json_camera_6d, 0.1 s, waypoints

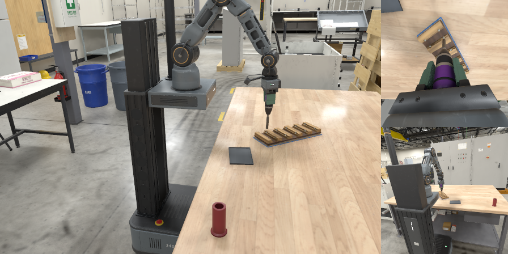R 362 -123 1391, 8 92 39, -2 -39 92, 36. Base. Camera 616, -3 -92 -38
{"arm": {"position": [0.362, -0.123, 1.391], "rotation": [-0.996, 0.085, 0.011, -0.022, -0.386, 0.922], "gripper": 0.036}, "base": [0.000, 0.000, 0.000]}

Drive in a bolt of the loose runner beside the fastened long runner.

{"arm": {"position": [0.365, -0.126, 1.390], "rotation": [-0.996, 0.085, 0.011, -0.023, -0.386, 0.922], "gripper": 0.026}, "base": [0.000, 0.000, 0.001]}
